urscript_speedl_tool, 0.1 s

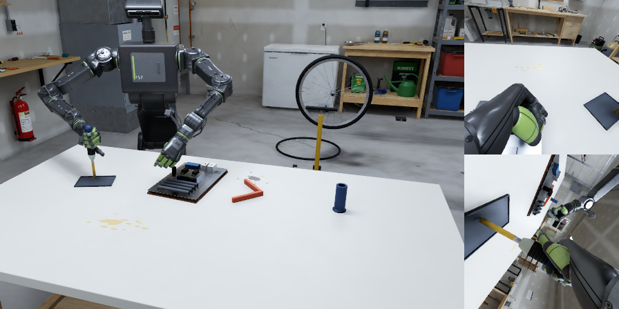R -575 563 1506, -3 25 -97, 100 4 -2, 0, tips 65 97 78, 21 30 70, 5 29 61, -11 28 55, -27 37 70. L -296 618 1492, -62 77 15, 11 -10 99, 0, tips 21 -44 80, 17 -47 124, 6 -44 74, -10 -40 66, -22 -38 60. Base. Camera 1476, 0 36 93, 100 0 0

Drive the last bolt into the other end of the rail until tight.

speedl(in_tool([0.006, 0.000, -0.001, 0.00, 0.00, 0.00]), a=5) # right
rq_move(254) # right
set_thumb([0.000, 0.000, 0.000]) # right
set_index([0.000, 0.000, 0.000]) # right
set_middle([0.000, 0.000, 0.000]) # right
set_ring([0.000, 0.000, 0.000]) # right
set_little([0.000, 0.000, 0.000]) # right
speedl(in_tool([0.000, 0.000, 0.000, 0.00, 0.00, 0.00]), a=5) # left
rq_move(255) # left
set_thumb([0.000, 0.000, 0.000]) # left
set_index([0.000, 0.000, 0.000]) # left
set_middle([0.000, 0.000, 0.000]) # left
set_ring([0.000, 0.000, 0.000]) # left
set_little([0.000, 0.000, 0.000]) # left
set_base([0.000, 0.000, 0.00])
